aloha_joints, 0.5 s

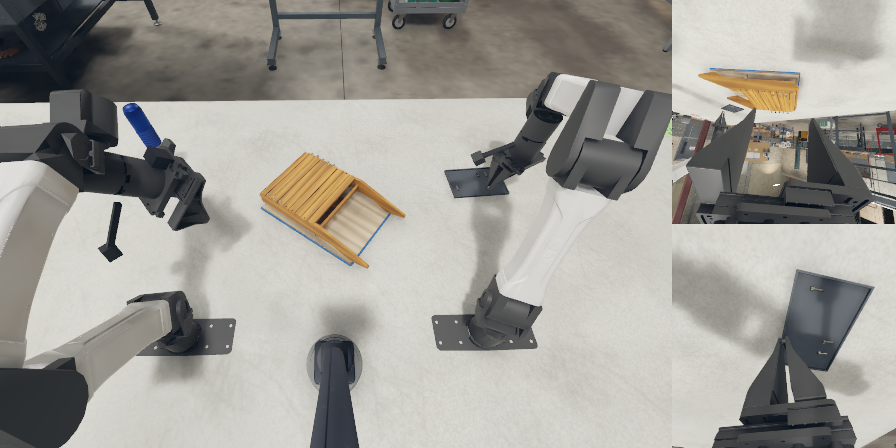R joints -21 29 86 66 89 42, 405 -398 805, -1 1 -100, 89 45 0, 6. L joints -5 -37 121 68 59 -47, 247 256 940, 45 -48 -75, 75 66 3, 70. Camera -90 -1 1392, 55 -1 -84, -2 -100 0
[-0.093, -0.649, 2.106, 1.194, 1.023, -0.817, 0.93, -0.364, 0.499, 1.505, 1.152, 1.561, 0.738, 0.08]

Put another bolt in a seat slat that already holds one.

[-0.093, -0.649, 2.106, 1.194, 1.023, -0.817, 0.93, -0.498, 0.337, 1.738, 1.082, 1.558, 1.207, 0.00]
